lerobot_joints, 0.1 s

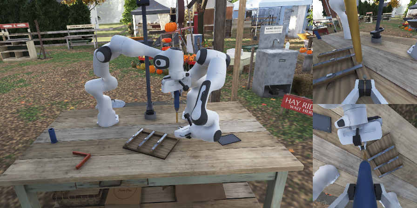R joints 32 20 30 91 -11 71 34, 417 190 350, 1 1 -100, 50 -87 0, 32. L joints -26 38 27 119 30 91 24, 433 213 121, -75 -63 -21, -63 77 -5, 2. Camera 1645 69 798, -93 -1 -38, 1 100 -5
{"right_j1.pos": 31.9, "right_j2.pos": 20.4, "right_j3.pos": 29.6, "right_j4.pos": 91.5, "right_j5.pos": -10.8, "right_j6.pos": 70.5, "right_j7.pos": 33.8, "right_grip.pos": 40, "left_j1.pos": -25.7, "left_j2.pos": 38.0, "left_j3.pos": 27.2, "left_j4.pos": 119.5, "left_j5.pos": 29.7, "left_j6.pos": 91.0, "left_j7.pos": 24.4, "left_grip.pos": 2}

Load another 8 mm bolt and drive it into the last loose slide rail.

{"right_j1.pos": 31.9, "right_j2.pos": 20.4, "right_j3.pos": 29.6, "right_j4.pos": 91.4, "right_j5.pos": -10.8, "right_j6.pos": 70.6, "right_j7.pos": 33.8, "right_grip.pos": 0, "left_j1.pos": -24.7, "left_j2.pos": 37.6, "left_j3.pos": 27.6, "left_j4.pos": 120.9, "left_j5.pos": 31.9, "left_j6.pos": 90.4, "left_j7.pos": 27.1, "left_grip.pos": 0}
